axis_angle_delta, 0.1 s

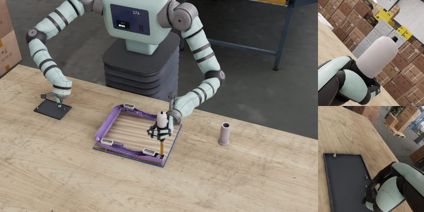R 428 -227 24, 12 -11 -99, -83 -56 -4, 0, tips 14 33 90, 16 44 92, 6 38 53. L 590 303 193, 71 -71 1, -71 -71 4, 0, tips 13 -32 102, 17 -37 103, 3 -36 101. Base. Camera 1477 688 1132, -71 -28 -64, -37 93 1

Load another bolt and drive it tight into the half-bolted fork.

right position: -0.3 1.2 0.4; rotation: 0.27 -0.07 -0.96 8.8; thumb: 0.2 1.2 -0.6; index: 0.2 -1.1 -0.8; middle: 0.0 0.0 0.0
left position: 0.0 -1.0 1.4; rotation: -0.07 0.85 -0.52 1.9; thumb: 0.7 -1.7 -0.7; index: -0.2 2.1 -1.4; middle: 0.0 0.0 0.0
